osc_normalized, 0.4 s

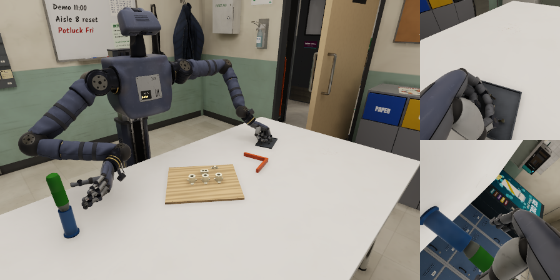R 400 -453 129, -4 -100 -9, 99 -2 -16, 96, tips 15 -12 123, 21 104 125, 4 106 125, -12 107 121, -29 104 102. L 431 531 12, 45 -26 -85, -51 -86 0, 0, tips 18 -40 106, 19 -54 108, 7 -44 66, -10 -42 60, -22 -40 54. Camera 1186 -616 624, -66 63 -41, 69 73 0

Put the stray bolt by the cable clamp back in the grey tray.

[0.000, 0.000, 0.000, 0.000, 0.000, 0.000, -0.99, 0.000, 0.000, 0.000, 0.000, 0.000, 0.000, 0.000, 0.000, 0.000, 0.000, 0.000, 0.000, 0.000, 0.000, 0.000, -0.007, 0.008, -0.054, 0.000, 0.000, 0.000, 1.00, 0.000, 0.000, 0.000, 0.000, 0.000, 0.000, 0.000, 0.000, 0.000, 0.000, 0.000, 0.000, 0.000, 0.000, 0.000]
